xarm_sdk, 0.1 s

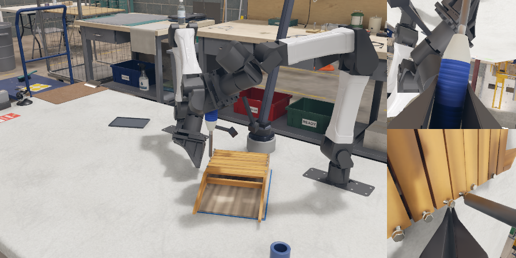R 293 -46 43, 61 21 -77, 66 41 63, 3. L 276 -11 225, -8 -88 -47, 100 -9 -1, 37. Camera 1151 657 618, -71 -59 -38, -64 77 -2
right.set_servo_cartesian([292.5, -46.5, 43.1, 140.5, 6.4, 116.8])
right.set_gripper_position(28)
left.set_servo_cartesian([276.3, -11.3, 224.7, -179.4, 62.3, 85.2])
left.set_gripper_position(421)

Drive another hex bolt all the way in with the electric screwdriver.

right.set_servo_cartesian([292.6, -46.5, 43.1, 140.3, 6.4, 116.7])
left.set_servo_cartesian([276.3, -11.1, 224.6, -179.5, 62.4, 85.2])
left.set_gripper_position(308)
